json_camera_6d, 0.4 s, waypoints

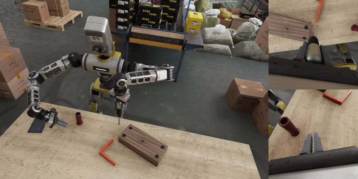R -462 234 1168, 68 49 54, 23 56 -79, 7. L -90 108 1060, -8 76 64, -83 -40 38, 36. Base. Camera 1077, 7 -76 -65
{"right": {"position": [-0.462, 0.234, 1.168], "rotation": [0.698, -0.663, -0.273, 0.226, 0.565, -0.794], "gripper": 0.007}, "left": {"position": [-0.090, 0.108, 1.060], "rotation": [-0.550, 0.507, -0.663, -0.831, -0.405, 0.381], "gripper": 0.036}, "base": [0.000, 0.000, 0.000]}

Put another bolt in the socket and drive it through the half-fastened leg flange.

{"right": {"position": [-0.554, 0.218, 1.206], "rotation": [0.858, -0.514, -0.018, 0.313, 0.550, -0.774], "gripper": 0.009}, "left": {"position": [-0.021, 0.118, 1.104], "rotation": [-0.551, 0.512, -0.659, -0.832, -0.404, 0.381], "gripper": 0.026}, "base": [0.000, 0.000, 0.000]}
